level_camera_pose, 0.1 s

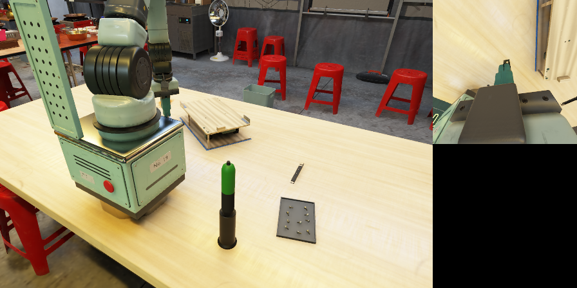R -186 448 974, 0 100 0, 92 0 40, 0. Camera 579, 0 51 86, 100 1 0
R453612494500600500592500540000

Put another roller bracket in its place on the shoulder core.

R466612491500600500591500541000
